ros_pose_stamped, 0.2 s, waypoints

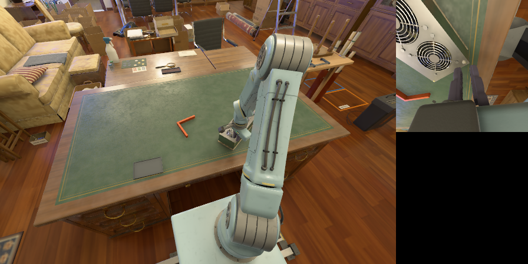R 454 -186 865, -1 1 -100, -98 -21 1, 13. Base. Camera 13 161 1523, 62 -20 -76, -30 -95 0
pose: {position: {x: 0.4537, y: -0.1859, z: 0.8652}, orientation: {x: 0.777, y: -0.629, z: -0.007, w: 0.002}}
gripper: {position: 0.0132}
base: {forward: 0.0000, left: 0.0000, turn_left: 0.000}

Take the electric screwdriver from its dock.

pose: {position: {x: 0.4548, y: -0.1870, z: 0.8675}, orientation: {x: 0.777, y: -0.629, z: -0.007, w: 0.002}}
base: {forward: 0.0000, left: -0.0001, turn_left: 0.000}
